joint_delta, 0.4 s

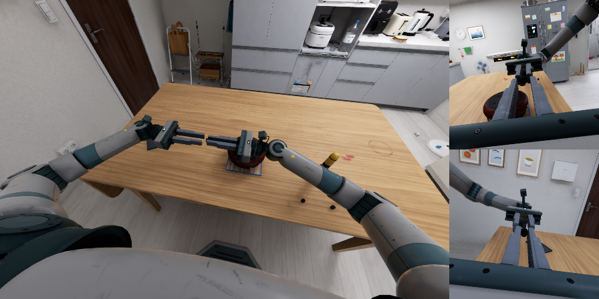R joints 45 26 -67 105 -59 24 -68, 518 155 982, 1 100 0, 100 -1 0, 14. L joints 28 58 -43 99 -26 61 -95, 517 198 981, 0 -100 0, -100 0 0, 26. Torso joints 712. Base. Camera 129 17 1432, 61 13 -78, 20 -98 0

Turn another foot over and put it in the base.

R499500501499501501499493 L500516498480520527482500 B500500500
